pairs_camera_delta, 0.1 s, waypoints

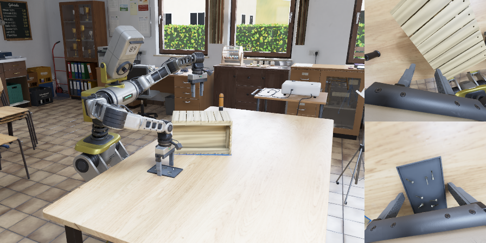R -80 224 1484, 0 96 30, -43 27 -86, 110. L 87 -157 1789, 0 96 29, -77 19 -61, 50. Base. Camera 662, 0 -96 -29

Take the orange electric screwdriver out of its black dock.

R: position x=-1 y=+1 z=+0 rotation rx=+0.0 ry=+0.0 rz=+0.1 | L: position x=+0 y=+0 z=+0 rotation rx=-0.1 ry=-0.8 rz=-0.4 | base forward=+0 left=+0 turn_left=+0.0
